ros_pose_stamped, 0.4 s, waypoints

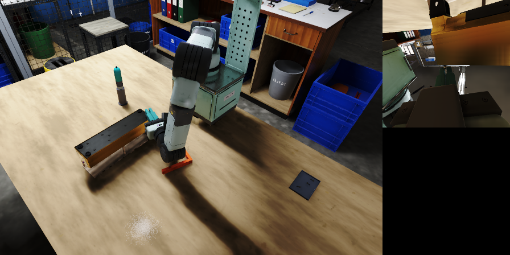R 298 -46 145, -31 -95 4, 95 -31 0, 5. Camera 754 585 790, -55 -48 -68, -69 72 4
pose: {position: {x: 0.2978, y: -0.0465, z: 0.1452}, orientation: {x: 0.561, y: 0.408, z: -0.582, w: 0.424}}
gripper: {position: 0.0051}

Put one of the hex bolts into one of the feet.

pose: {position: {x: 0.3023, y: -0.0529, z: 0.1453}, orientation: {x: 0.561, y: 0.408, z: -0.582, w: 0.424}}
gripper: {position: 0.0000}
